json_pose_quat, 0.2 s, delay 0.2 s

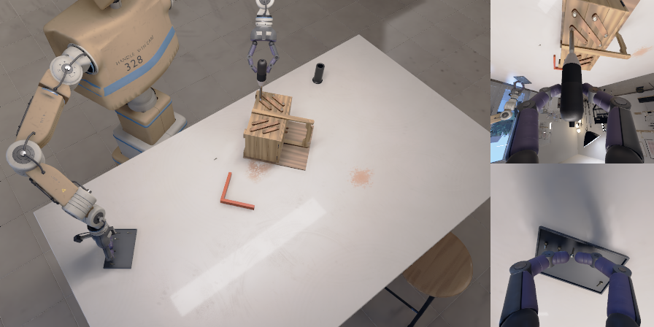R 328 -577 774, 10 -9 -99, -73 68 -13, 7, tips 0 -12 130, 0 11 130. L 481 188 1091, 30 -55 -78, 86 50 -2, 28, tips 0 22 145, 0 -23 146. Base. Camera 996 -780 2135, -28 47 -84, 85 52 0
{"right": {"position": [0.328, -0.577, 0.774], "rotation": [0.027, -0.398, 0.915, -0.060], "gripper": 0.007, "thumb": [0.000, -0.012, 0.130], "index": [0.000, 0.011, 0.130]}, "left": {"position": [0.481, 0.188, 1.091], "rotation": [0.283, 0.467, 0.820, -0.172], "gripper": 0.028, "thumb": [0.000, 0.022, 0.145], "index": [0.000, -0.023, 0.146]}, "base": [0.000, 0.000, 0.000]}

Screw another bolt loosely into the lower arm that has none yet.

{"right": {"index": [0.000, 0.012, 0.130]}, "left": {"position": [0.481, 0.187, 1.089], "gripper": 0.013, "thumb": [0.000, -0.006, 0.132], "index": [0.000, 0.018, 0.125]}}
